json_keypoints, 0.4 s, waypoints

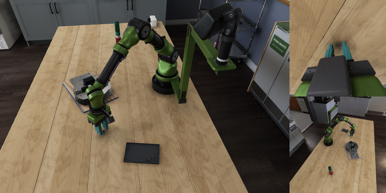R 366 313 25, 0 -1 -100, -68 -74 1, 29. Camera 250 957 765, -9 -75 -65, -99 13 0
{"arm": {"points": [366.0, 314.1, 145.5, 382.5, 331.2, 25.3, 349.3, 295.2, 25.6]}}

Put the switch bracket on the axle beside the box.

{"arm": {"points": [365.8, 314.0, 131.0, 382.4, 331.1, 10.9, 349.1, 295.0, 11.1]}}
